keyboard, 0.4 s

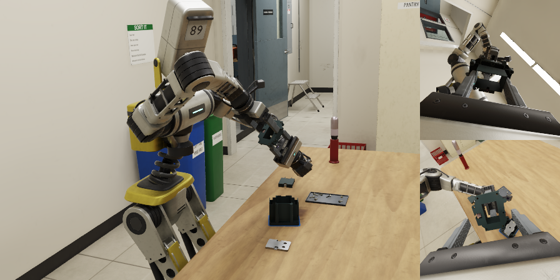R 167 340 1466, 54 71 46, 64 0 -77, 91. L 204 385 1492, -54 -70 -46, 54 -71 45, 58. Base. Camera 667, -1 25 97, 100 6 0

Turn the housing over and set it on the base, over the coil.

R> d3 f5 w4 L> x13
